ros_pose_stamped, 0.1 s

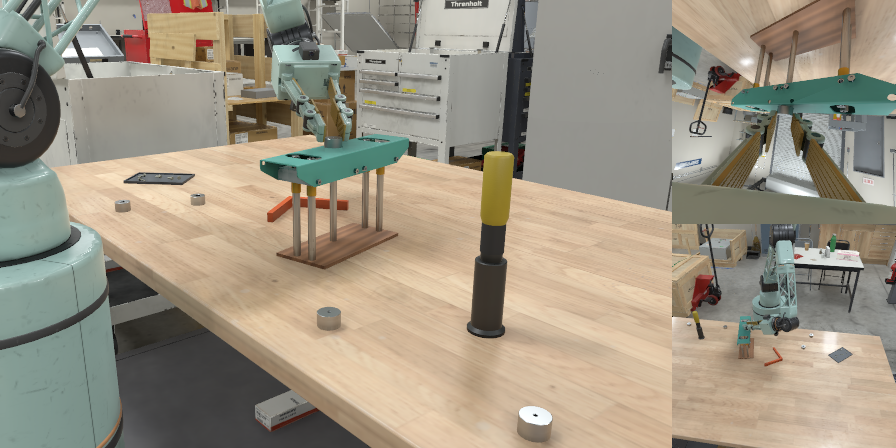R 457 -301 206, -75 -55 -38, 59 -81 0, 30. Base. Camera -567 -690 371, 90 33 -30, 35 -94 0
pose: {position: {x: 0.4567, y: -0.3009, z: 0.2056}, orientation: {x: 0.789, y: 0.260, z: -0.529, w: 0.172}}
gripper: {position: 0.0296}
base: {forward: 0.0000, left: 0.0000, turn_left: 0.000}

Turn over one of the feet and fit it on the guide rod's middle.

pose: {position: {x: 0.4557, y: -0.3013, z: 0.2046}, orientation: {x: 0.789, y: 0.261, z: -0.529, w: 0.171}}
gripper: {position: 0.0000}
